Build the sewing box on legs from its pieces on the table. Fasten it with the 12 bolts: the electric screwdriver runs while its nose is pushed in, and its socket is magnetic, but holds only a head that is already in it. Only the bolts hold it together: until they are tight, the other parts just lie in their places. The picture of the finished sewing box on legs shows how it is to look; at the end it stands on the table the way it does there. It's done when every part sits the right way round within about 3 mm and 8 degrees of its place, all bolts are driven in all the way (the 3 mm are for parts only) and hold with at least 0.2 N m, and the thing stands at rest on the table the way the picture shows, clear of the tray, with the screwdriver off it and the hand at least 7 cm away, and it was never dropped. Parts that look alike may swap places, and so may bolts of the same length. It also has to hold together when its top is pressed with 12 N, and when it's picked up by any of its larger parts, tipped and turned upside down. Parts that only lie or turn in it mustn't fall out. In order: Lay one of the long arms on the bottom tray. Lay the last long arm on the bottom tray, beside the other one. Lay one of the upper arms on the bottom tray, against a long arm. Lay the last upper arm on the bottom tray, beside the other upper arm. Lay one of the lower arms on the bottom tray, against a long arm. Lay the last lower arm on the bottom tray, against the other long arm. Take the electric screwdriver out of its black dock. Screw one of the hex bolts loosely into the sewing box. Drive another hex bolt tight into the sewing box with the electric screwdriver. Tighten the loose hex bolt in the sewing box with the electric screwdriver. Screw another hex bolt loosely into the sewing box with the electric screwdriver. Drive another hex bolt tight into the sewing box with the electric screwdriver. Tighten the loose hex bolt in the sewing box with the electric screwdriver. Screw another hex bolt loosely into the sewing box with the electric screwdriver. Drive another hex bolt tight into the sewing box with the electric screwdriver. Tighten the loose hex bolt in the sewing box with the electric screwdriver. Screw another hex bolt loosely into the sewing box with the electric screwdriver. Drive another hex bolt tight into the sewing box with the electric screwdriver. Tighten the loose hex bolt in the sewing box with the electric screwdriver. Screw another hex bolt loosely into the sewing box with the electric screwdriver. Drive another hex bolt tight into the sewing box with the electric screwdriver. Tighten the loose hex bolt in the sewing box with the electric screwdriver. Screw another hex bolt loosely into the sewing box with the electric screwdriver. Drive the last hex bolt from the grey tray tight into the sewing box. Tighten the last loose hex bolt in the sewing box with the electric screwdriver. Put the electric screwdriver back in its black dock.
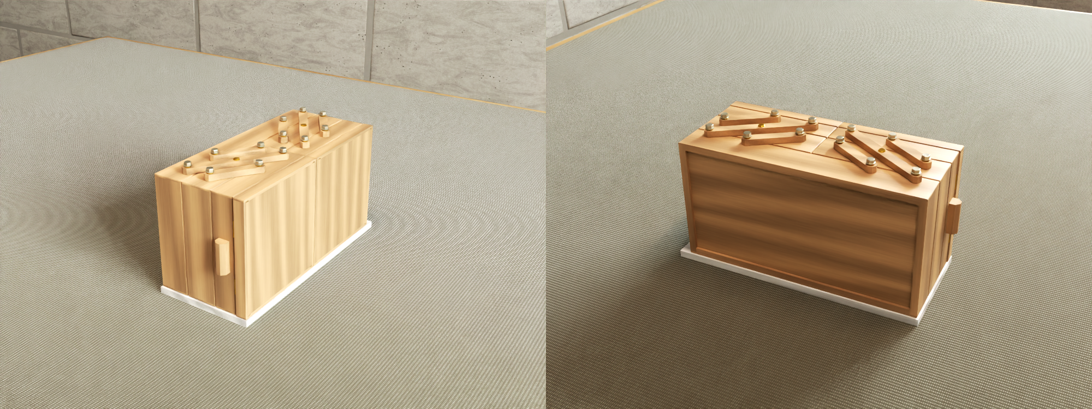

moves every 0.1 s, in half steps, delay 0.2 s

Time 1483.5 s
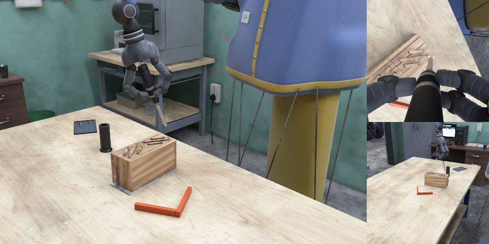C522 R474580515527596504596473507016t500476659i515518658m485511660e427469614

R457492549510534508500t500513493e501470544
R455494549510534508500e507456542
R455492547510534508500
R453496549510534506500e497494548
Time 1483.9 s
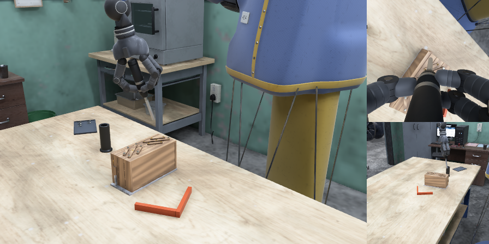C522 R464579526522597504596479480015t500476659i515518658m485511660e427463625

R451496551510536506500
R453496551510534508500e503484546
R455496551510534508500e511464540
R455492549508534508500
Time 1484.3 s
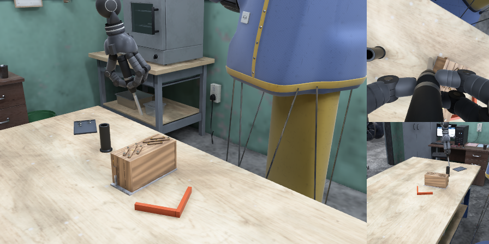C522 R453579537519598505588485454015t500476659i515518658m485511660e427461636

R453492549508536508500e501490546
R453496551508536508500
R453496549508534508500
R453496551508534506500
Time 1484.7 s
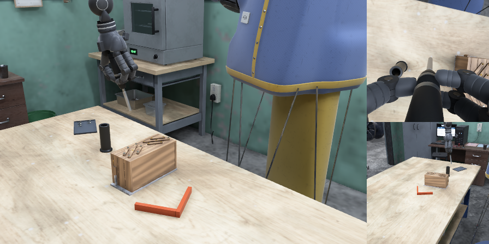C522 R442579549515599506572493431015t500476659i515518658m485511660e428457646

R453494551508536506500e505496542
R455496551508536508500e516472534
R455494549506536508500e516472532
R453492549506534508500
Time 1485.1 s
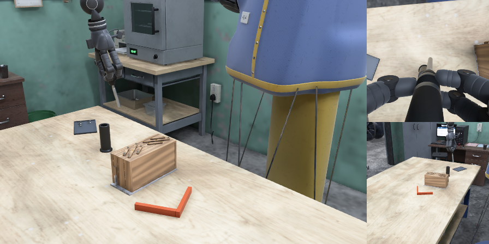C522 R431579560513599507552500414015t500476659i515518658m485511660e429455656

R451494553506534506500
R453496553506536506500e503510540
R453494551506536506500
R455494549506536506500
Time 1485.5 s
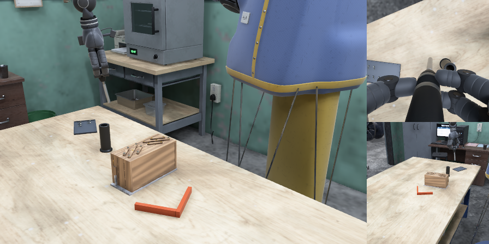C522 R420579572511599508527505404015t500476659i515518658m485511660e431455665

R457496549506536508500e503508536
R455496549504536508500
R453494551504536506500
R453494553504536506500e504510532
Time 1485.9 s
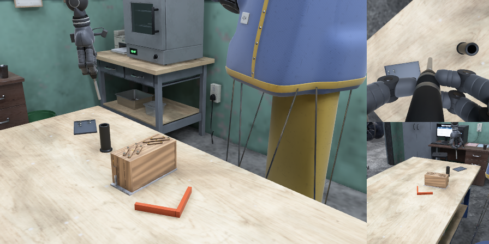C522 R410579583509599509499509400015t500476659i515518658m485511660e432456674

R453494551504536506500
R455494549504534506500
R455498549504536506500
R459500545504536506500e504512524
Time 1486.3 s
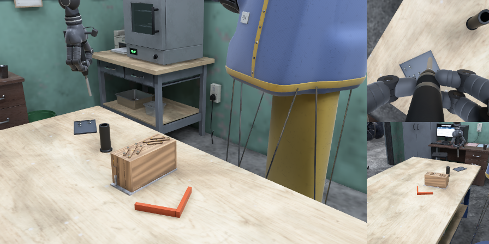C522 R399578595508599509472511405015t500476659i515518658m485511660e433459682

R461504541504536506500
R465510537504536506500
R469518536502536506500
R478526532502536506500
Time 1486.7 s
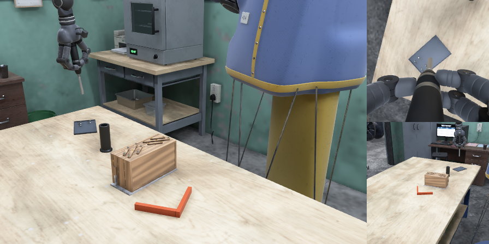C522 R389580604507599509446511417015t500476659i515518658m485511660e434462687

R482534528502536506500t500512494e496528516
R488540520502536506500
R494548512500536506500
R500558508500536506500
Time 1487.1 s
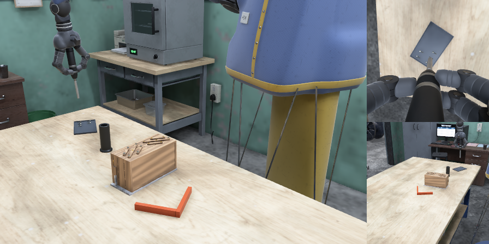C522 R384589610506599509425510435015t500476659i515518658m485511660e433467691

R504564506500536506500e490542506
R506566502500534506500
R508564500500534504500
R508552500498528504500e492554512
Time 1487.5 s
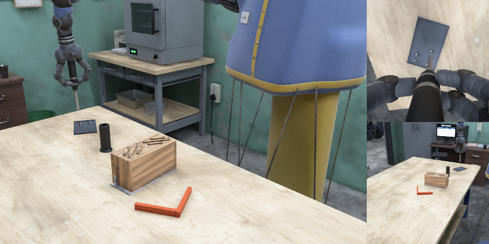C522 R384603612504600508410507457015t500476659i515518658m485511660e431476692

R506538502498522504500
R506520502498514504500
R504506498
hold
